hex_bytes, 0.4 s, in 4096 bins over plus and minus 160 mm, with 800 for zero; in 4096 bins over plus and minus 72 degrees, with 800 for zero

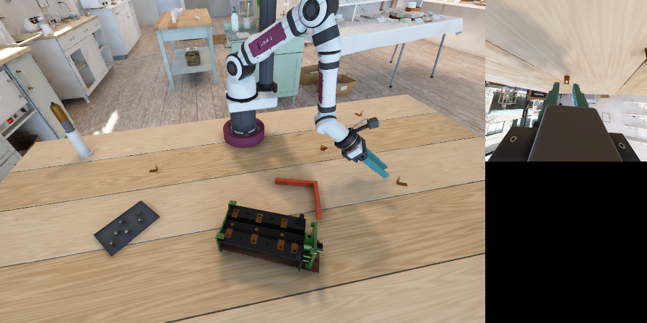R 414 493 494, 77 59 -25, 31 0 95, 26. Camera 539, -3 66 75, 100 4 0

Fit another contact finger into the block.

802815956817800811AB9
